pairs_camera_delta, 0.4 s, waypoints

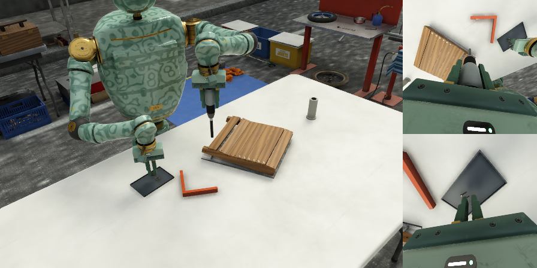R -191 147 1299, 6 82 57, -99 14 -9, 9. L 32 -105 1171, 6 82 57, -99 -1 13, 36. Base. Camera 893, -6 -82 -57

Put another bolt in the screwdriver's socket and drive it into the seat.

R: position x=+0 y=+0 z=-4 rotation rx=+3.0 ry=+39.9 rz=+27.7 grip=+1 | L: position x=-20 y=-5 z=-6 rotation rx=-0.1 ry=-0.1 rz=+0.2 grip=-10
